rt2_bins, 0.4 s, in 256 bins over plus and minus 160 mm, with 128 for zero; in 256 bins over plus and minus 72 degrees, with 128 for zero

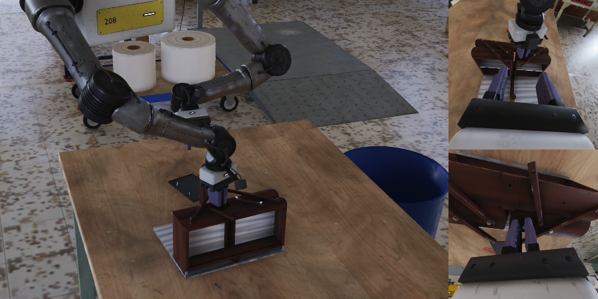R 467 38 178, 0 0 -100, 19 -98 0, 10. L 309 84 273, 90 -25 -36, -27 -96 0, 54. Base. Camera 1778 -905 1174, -71 52 -46, 58 81 2

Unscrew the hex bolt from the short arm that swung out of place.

0 128 128 127 128 128 211 255 128 128 128 128 128 128 108 128 128 128
